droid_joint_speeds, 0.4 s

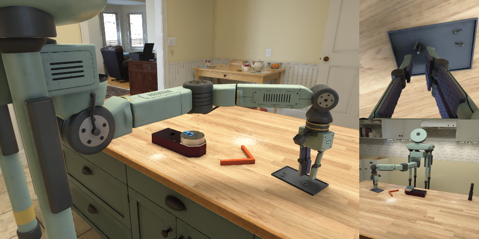R joints 0 91 90 61 89 91 140, 790 -336 806, 0 0 -100, 35 94 0, 19. Torso joints 619. Base. Camera 0 -513 1222, 69 65 -32, 69 -73 -1

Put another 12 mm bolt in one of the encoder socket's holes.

[0.00, -0.05, 0.03, 0.00, 0.03, -0.05, 0.00, 0.90, 0.000, 0.000, 0.000, 0.000]
